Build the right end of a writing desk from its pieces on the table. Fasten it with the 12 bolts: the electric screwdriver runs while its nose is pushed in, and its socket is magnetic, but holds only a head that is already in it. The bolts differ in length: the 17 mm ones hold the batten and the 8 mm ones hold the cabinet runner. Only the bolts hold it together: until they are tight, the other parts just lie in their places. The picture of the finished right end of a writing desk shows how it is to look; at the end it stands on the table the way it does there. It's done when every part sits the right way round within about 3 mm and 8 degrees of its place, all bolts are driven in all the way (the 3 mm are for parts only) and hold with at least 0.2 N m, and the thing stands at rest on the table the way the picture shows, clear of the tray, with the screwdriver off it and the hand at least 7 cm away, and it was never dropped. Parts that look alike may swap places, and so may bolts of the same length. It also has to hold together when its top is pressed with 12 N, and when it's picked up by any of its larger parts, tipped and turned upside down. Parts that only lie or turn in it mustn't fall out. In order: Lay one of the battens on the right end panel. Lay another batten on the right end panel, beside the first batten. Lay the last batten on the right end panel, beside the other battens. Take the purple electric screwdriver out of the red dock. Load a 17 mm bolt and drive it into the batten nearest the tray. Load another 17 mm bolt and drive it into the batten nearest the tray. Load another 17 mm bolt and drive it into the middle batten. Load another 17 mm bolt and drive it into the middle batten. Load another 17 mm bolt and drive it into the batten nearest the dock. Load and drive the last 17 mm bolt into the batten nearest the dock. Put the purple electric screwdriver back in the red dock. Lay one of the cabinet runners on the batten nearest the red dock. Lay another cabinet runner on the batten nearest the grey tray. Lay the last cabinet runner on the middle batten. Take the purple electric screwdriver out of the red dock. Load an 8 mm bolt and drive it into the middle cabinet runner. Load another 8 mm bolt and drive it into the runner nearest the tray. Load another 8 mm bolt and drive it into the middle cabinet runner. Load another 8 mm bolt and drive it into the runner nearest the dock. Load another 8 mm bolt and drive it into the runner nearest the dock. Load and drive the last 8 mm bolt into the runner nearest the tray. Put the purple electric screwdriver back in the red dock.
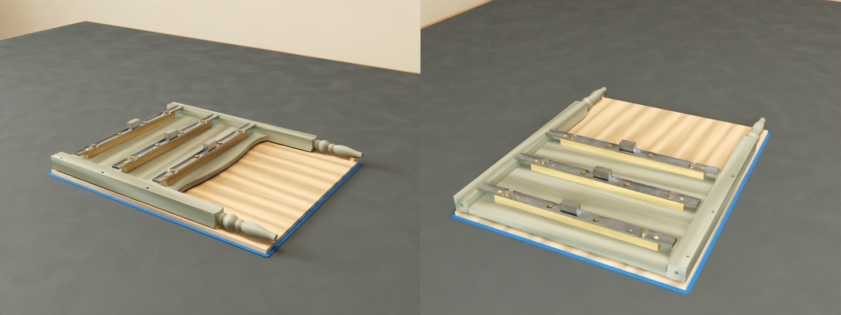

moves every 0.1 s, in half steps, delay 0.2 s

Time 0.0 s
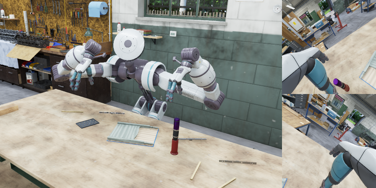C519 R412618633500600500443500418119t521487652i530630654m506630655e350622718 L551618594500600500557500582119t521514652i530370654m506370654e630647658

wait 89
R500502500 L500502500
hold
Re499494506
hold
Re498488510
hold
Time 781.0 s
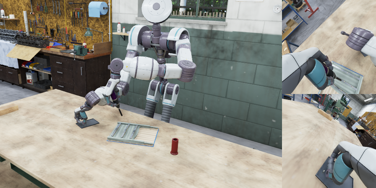C519 R394706675500600500421499561000t524550632i528566635m509554586e462665764 L461647638534589530564455562023t521470653i534428654m507426654e574595648

R523482493517470510500
R527488493525462513500
R528490491526458516500
R530496492526456516500e482508529
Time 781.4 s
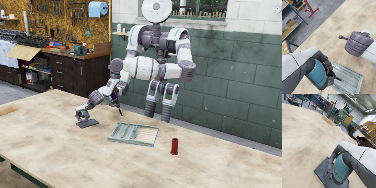C519 R397703675494599509413490549000t524550632i528566635m509554586e461666765 L461647638534589530564455562023t521470653i534427654m507426654e574595648

R531498494526456516500
R530498496523456517500
R533496495521454516500
R533494495515452516500
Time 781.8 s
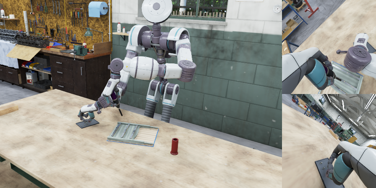C519 R403701674474593524405471511000t524550632i528566635m509554586e457668773 L461647637534589530565455562023t521470653i534427654m507426654e574595648

R531494499508450517500e467516568
R532496501503448517500
R532494501502448516500
R532494501501448513500
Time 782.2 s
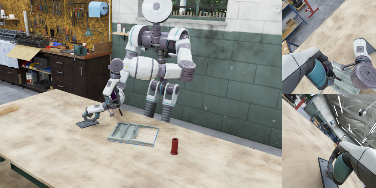C519 R410699673453586521413459474000t524550632i528566635m509554586e450671786 L461647637534589530565455562023t521470653i534427654m507426654e574595648

R530494501502448514500e450496576
R530496501504448515500 Lt503465488
R530498501508450517500
R530504501510450518500e444480556
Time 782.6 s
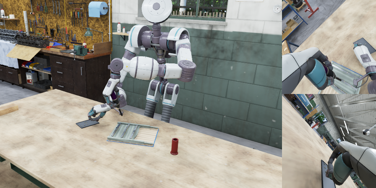C519 R416697672439579502434451443000t524550632i528566635m509554586e441671801 L461647638534589530565455562023t521470653i534427654m507426654e574595648

R529504500511450520500
R529502500513452519500
R527502499515452520500e441464537
R524502500515452520500
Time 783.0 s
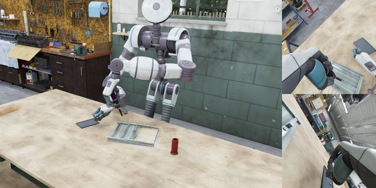C519 R422698671430570485467449420000t524550632i528566635m509554586e430666811 L461647638534589530564455562023t520470653i534427654m507426654e574595647

R524504500515450520500
R526506501515450520500e439454527 L492500503
R524506500515450520500 L480502511
R522506499516452518500 L462508520
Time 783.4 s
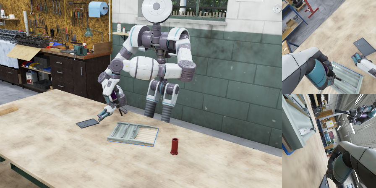C519 R428698671428561467505457410000t524550632i528566635m509554586e418658817 L461647638534589530564455562023t520470653i534427654m507426654e573595648

R521506498516452518500 L442514531
R521506498514452517500e445444501 L426516537499500497500e429504512
R519506497512456517500 L417518544
R514504498510466511500 L411522546
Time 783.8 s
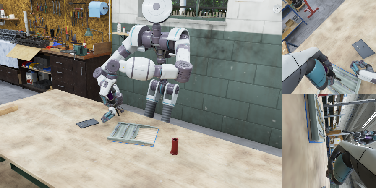C519 R434700670433555450542472414000t524550632i528566635m509554586e407648819 L451650642534589530564454561023t520470653i534427654m507426654e562597649

R508502497507476508500 L414526545e415508527
R505498498505484504500i500498499 L423528540498502499500t503465488
L437530533
L455532526
